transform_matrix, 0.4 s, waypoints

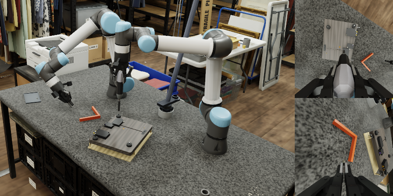R 490 -368 85, -33 58 -75, 2 79 61, 2. L 408 -21 358, 2 2 -100, 50 -87 -1, 32. Camera 1482 1122 1032, -67 -59 -44, -69 72 9
right matrix: -0.943 0.018 -0.333 0.490 -0.189 0.794 0.578 -0.368 0.274 0.608 -0.745 0.085; gripper: 0.002
left matrix: 0.868 0.497 0.015 0.408 0.497 -0.868 0.021 -0.021 0.024 -0.011 -1.000 0.358; gripper: 0.032

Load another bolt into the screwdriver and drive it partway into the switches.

right matrix: -0.837 0.377 -0.397 0.473 0.001 0.727 0.687 -0.277 0.548 0.574 -0.609 0.095; gripper: 0.000
left matrix: 0.867 0.497 0.015 0.408 0.497 -0.868 0.020 -0.021 0.023 -0.010 -1.000 0.359; gripper: 0.022
